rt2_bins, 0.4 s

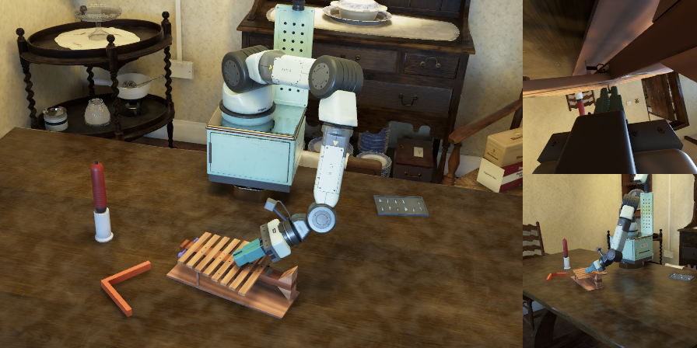R 456 61 80, 29 -82 -50, 95 32 3, 6. Camera 1684 339 1072, -84 -16 -51, -21 98 4

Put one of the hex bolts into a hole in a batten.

0 127 128 128 128 128 106 254
